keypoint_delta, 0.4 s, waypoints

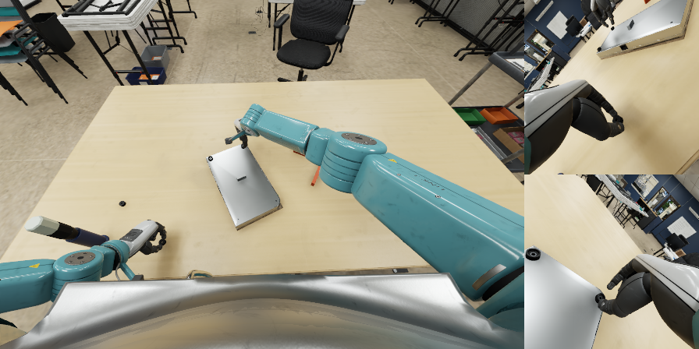R -76 540 496, -3 100 3, -36 -4 93, 13, tips 15 27 124, 15 67 126, 7 43 74. L -308 578 125, 2 100 0, -12 0 -99, 7, tips 16 -31 124, 16 -61 126, 7 -44 67. Base. Head -1 58. Camera 1369, 0 85 53, 100 0 0

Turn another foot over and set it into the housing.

R538454411428488564437461573t500496500i500504500m500499499 L504465576575474448567485434t500495499i501504499m500500500 B500500500
